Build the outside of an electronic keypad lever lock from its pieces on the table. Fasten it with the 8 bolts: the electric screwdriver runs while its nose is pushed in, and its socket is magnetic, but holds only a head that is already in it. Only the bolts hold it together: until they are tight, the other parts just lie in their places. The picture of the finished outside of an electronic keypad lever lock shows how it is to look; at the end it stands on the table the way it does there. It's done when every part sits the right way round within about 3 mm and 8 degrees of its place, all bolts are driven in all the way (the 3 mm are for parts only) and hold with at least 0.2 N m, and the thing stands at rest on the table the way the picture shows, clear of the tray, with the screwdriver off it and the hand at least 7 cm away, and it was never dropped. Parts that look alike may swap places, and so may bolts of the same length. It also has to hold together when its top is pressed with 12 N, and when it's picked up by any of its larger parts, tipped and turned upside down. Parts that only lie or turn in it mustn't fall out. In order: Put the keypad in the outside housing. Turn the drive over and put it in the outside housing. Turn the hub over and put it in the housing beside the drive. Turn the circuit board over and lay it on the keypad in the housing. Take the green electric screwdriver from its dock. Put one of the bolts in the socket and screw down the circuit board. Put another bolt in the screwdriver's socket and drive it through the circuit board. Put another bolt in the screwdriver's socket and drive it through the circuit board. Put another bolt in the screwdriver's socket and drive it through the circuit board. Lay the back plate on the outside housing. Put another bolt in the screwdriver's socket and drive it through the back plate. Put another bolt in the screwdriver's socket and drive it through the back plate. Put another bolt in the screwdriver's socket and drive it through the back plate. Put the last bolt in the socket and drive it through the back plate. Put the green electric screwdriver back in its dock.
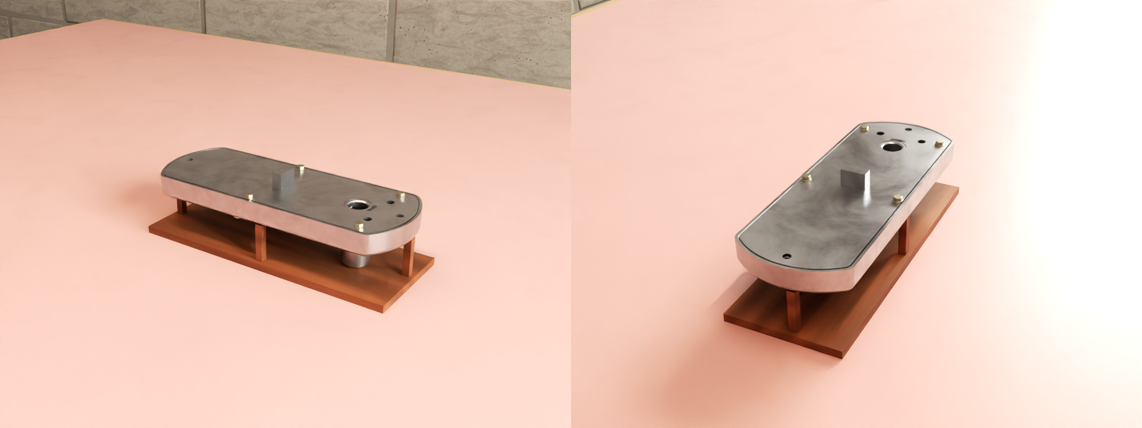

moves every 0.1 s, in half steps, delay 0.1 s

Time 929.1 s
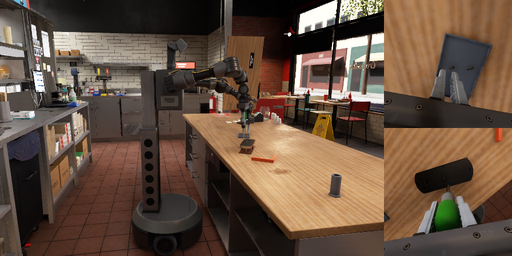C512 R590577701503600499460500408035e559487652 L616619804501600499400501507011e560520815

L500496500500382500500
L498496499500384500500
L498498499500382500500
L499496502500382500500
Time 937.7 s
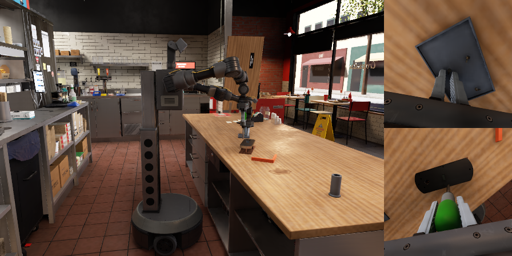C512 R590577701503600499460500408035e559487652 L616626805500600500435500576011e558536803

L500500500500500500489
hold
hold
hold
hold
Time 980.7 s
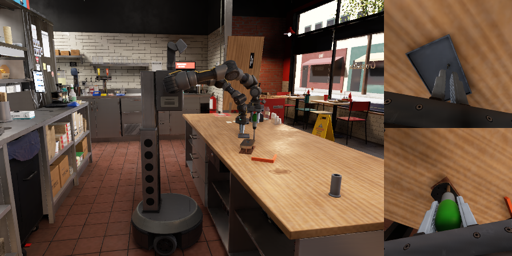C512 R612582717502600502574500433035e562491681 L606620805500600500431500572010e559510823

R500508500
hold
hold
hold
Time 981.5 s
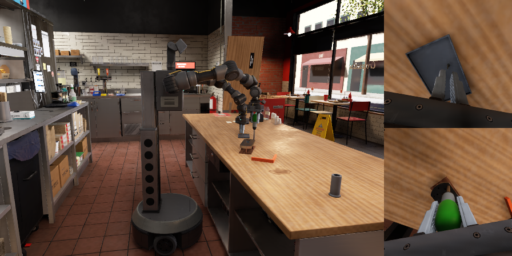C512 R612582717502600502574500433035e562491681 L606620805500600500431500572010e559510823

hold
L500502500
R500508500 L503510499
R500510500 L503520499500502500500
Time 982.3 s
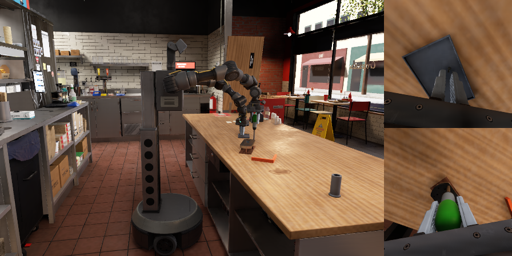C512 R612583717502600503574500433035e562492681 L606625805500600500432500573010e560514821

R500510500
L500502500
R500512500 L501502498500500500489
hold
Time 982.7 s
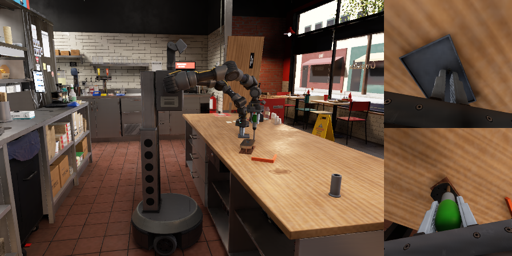C512 R612583717502600503574500433035e562492681 L606626805501600500432500573010e560515821

hold
hold
hold
hold
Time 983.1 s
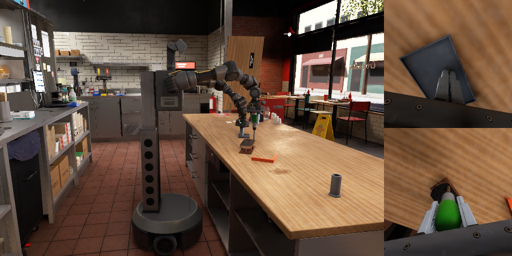C512 R612583717502600502574500433035e562492681 L606626805500600500432500573001e560515820

R500512500
hold
hold
hold
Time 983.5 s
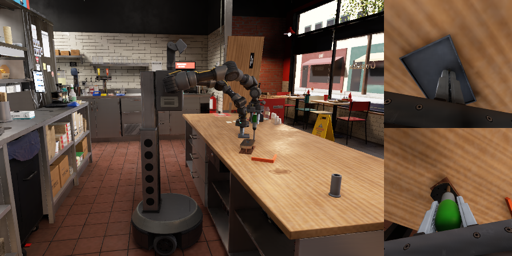C512 R612583717502600502574500433035e562492681 L606626805501600500432501573001e560515820

hold
hold
R500512500
hold
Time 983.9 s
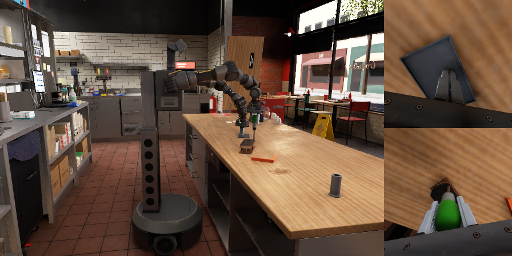C512 R612583717502600503574500433035e562492681 L606626805501600500432500573001e560515820

hold
hold
hold
hold
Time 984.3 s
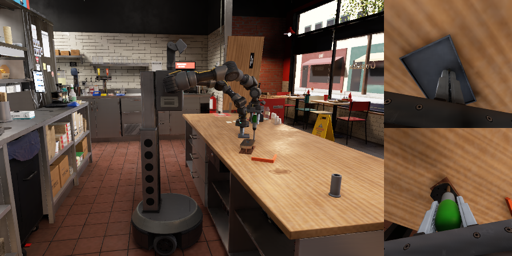C512 R612584717502600503574500433035e562492681 L606626805501600500432500573001e560515820

R500512500
R500512500500502500500
hold
hold
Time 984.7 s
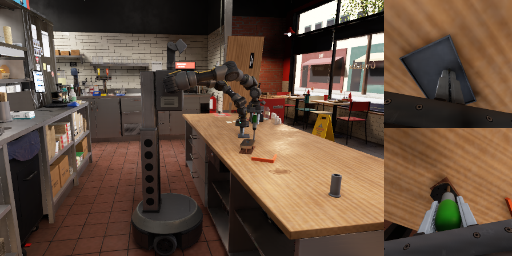C512 R612584717502600503574500433035e562492681 L606626805501600500432501573001e560515820

hold
hold
hold
hold
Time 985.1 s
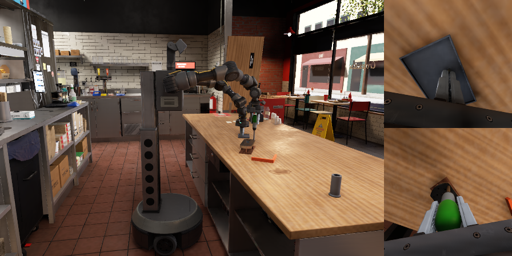C512 R612584717502600503574500433035e562492680 L606626805501600500432501573001e560515820

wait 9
R500510500500498500500
R500506500500496500500
R500500500500494500500
R501494498500492500500
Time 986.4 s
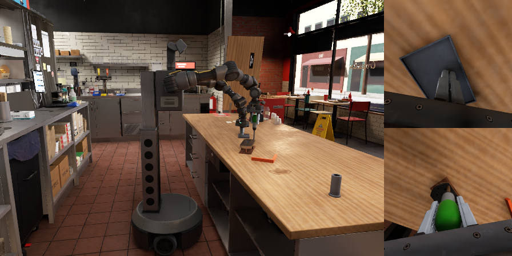C512 R612583717502600503575500434035e562492680 L606626805500600500432500573001e560515821

R501492498
R501490498500496500500
R502486501
hold
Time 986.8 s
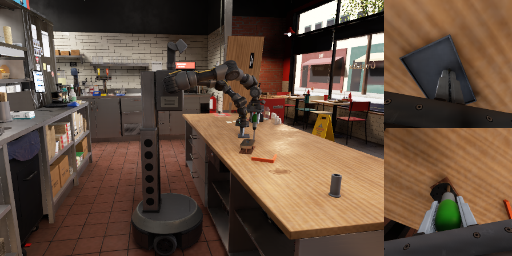C512 R612582716502600503578501437035e562491680 L606626805500600500432500573001e560515821

R499492502
hold
hold
hold
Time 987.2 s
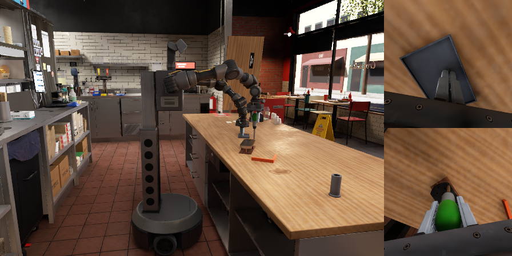C512 R612581717502600503578500437035e561490680 L606626805500600500432500573001e560515821

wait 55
L500500500
R500492500 L499496502
R500486500 L498490499
R497472505 L497478494495496502500
R492462510 L493470484487492499500
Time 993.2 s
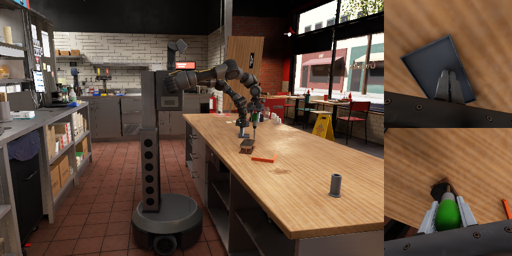C512 R613580717502600503578500437035e561489680 L606626805500600500432500573001e560514821

R483452523 L486468472474484502500
R472452535 L480468457460476503500
R462456548 L474470443446468507500
R458462555 L472472434437462511500
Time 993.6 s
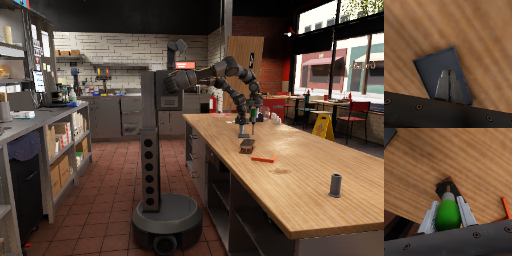C512 R610572720503600503578500437035e560484681 L604620799500599484425511565001e557511830

R455468562 L470472426431460517500
R454470564 L474470427430462519500
R453470561 L473468428430466523500
R455470562 L473468428428468527500
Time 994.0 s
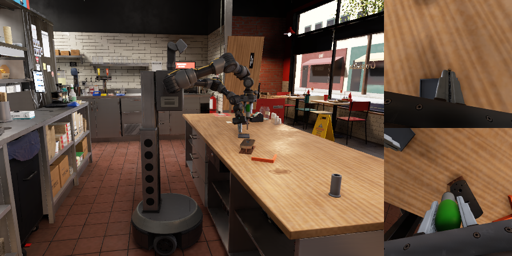C512 R601566732503600503578500437035e557479686 L599614786501583444410525535001e549519848

R457476558 L472468430428472531500
R459484553 L473470433432476533500
R468496542 L476470432440482531500
R477510529 L479474429449486527500
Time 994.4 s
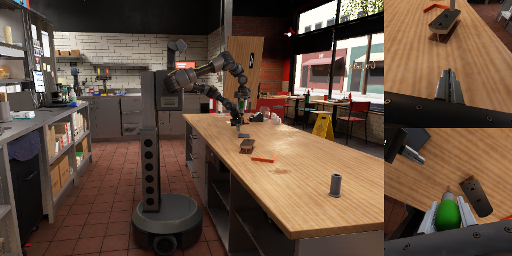C512 R593561744503600503578500437035e555476692 L594608772501549413401515507001e541537856

R488516514 L486482426464492519500
R494514506 L492490427478496511500
R499510502 L497494435490498506500
R500506500 L499498444
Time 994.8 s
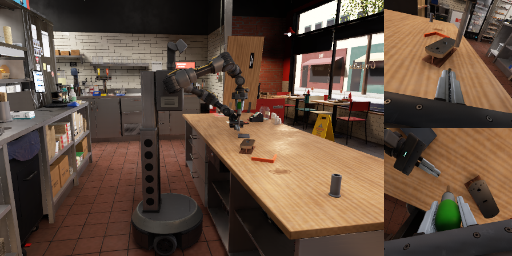C512 R589563748502600503578500437035e555477695 L591604758502525403400501498001e537549852

L499500461
L498500474
L498500487
L499500493
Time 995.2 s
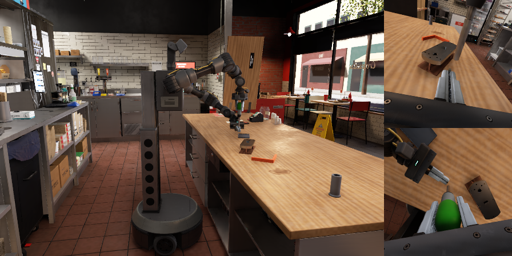C512 R590564748502600503578500437035e555478695 L591604750502523403400500498001e539552848

hold
hold
L498500499
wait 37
R502502501
R507510504499500502500
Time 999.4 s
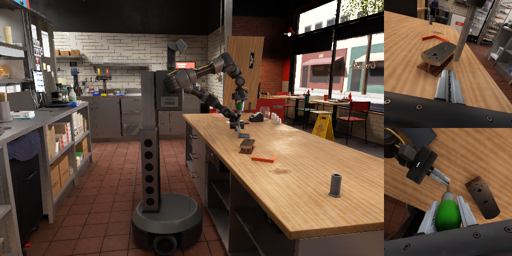C512 R590564748502600503578500437035e555478695 L591604749502523403400500498001e539552847

R510516508
R509516509497500501500
R503512506
R498508504497500496500 L500498500
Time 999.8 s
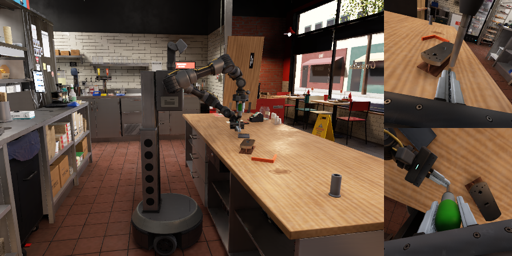C512 R591567749501600502578500437035e555481698 L591604749502523403400500498001e539552847

R496504500
R496502498501500498500
R499502497504504500500
R502502496504508502500
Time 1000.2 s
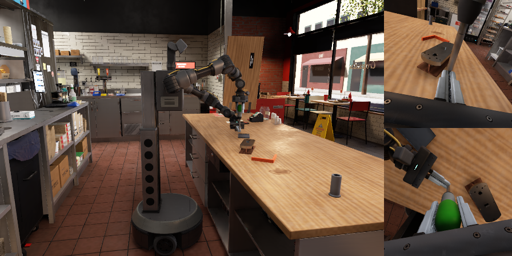C512 R591569750503600501578498437035e555481699 L591604749502523403400500498001e539552847

R501502498502516501500
R500502500500526500500
R500500500500532500500
R500500500500536500500 L498496499
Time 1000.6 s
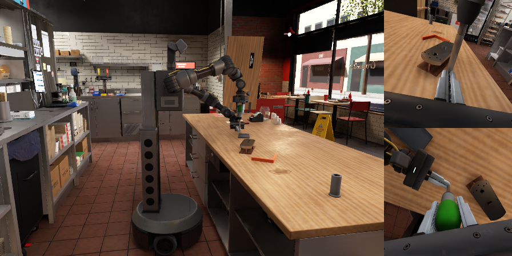C512 R591569749502600502571500429035e556482698 L591604749502524403400500498001e539552847

R501500498500536500500
R500502500501536498500
R500502500501536498500 L500498500498500499500
R500500500501536498500
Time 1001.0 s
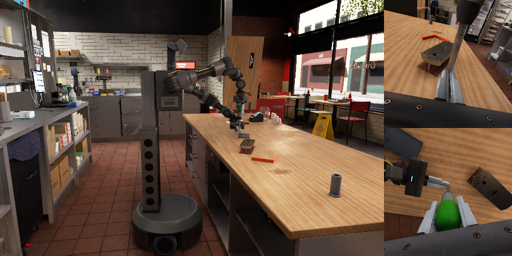C512 R591569749503600502551500414035e556484698 L591604749502524403400500497001e539552847

R500500500500536500500e499498502 L498496499
R500500500500534500500
R498500499500534500500
R498500499501536498500
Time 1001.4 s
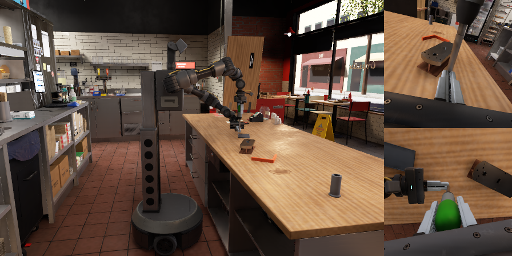C512 R591569749503600501529500404035e557484698 L591604749503524403400500497001e539552847

R500500500501536498500e497498501
R500500500500536500500
R500500500500536500500
R499498502501536498500e501498503
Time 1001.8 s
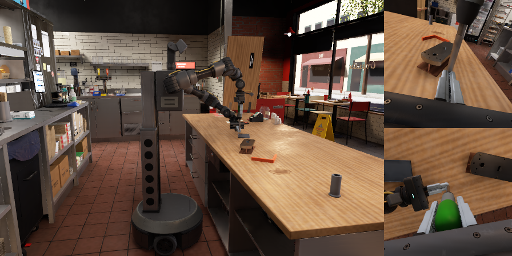C512 R591569749503600500504500400035e556485699 L591604749503524403400500497001e539552848

R500500500501534498500e498492504
R500500500500534500500
R500502500500536500500
R500500500501536498500e500500500
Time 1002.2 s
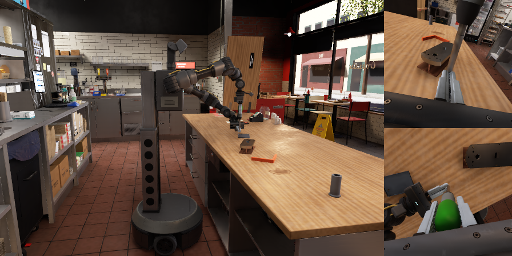C512 R591569749503600499480500402035e556484700 L591604749503523403400500497001e539552848

R500500500501526498500
R498500499501508498500e496488498
R498502499501496498500
hold
